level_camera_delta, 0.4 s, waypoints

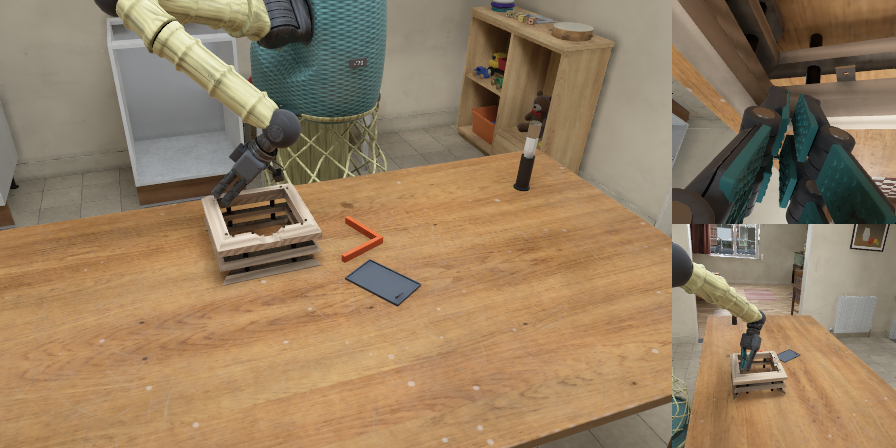R -261 683 1198, -64 77 7, -18 -6 -98, 6. Base. Camera 816, 1 54 84, 100 -1 0

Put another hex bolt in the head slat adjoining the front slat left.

R497505501500500500499 B500500500
